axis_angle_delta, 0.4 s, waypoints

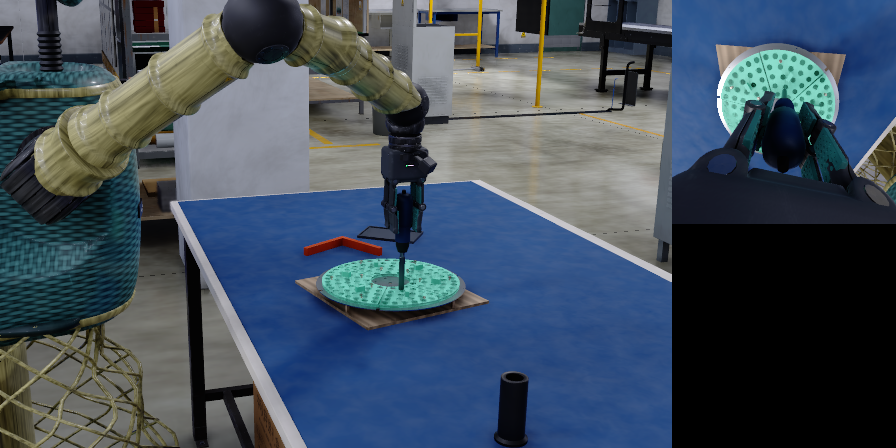R 718 -123 176, 0 1 -100, -99 -16 -1, 34. Base. Camera 370 -1765 646, 12 95 -27, 99 -13 0

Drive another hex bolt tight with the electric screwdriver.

position: -0.1 0.0 -0.4; rotation: 0.22 0.51 -0.83 0.6; gripper: 2.4
base: 0.0 0.0 0.0
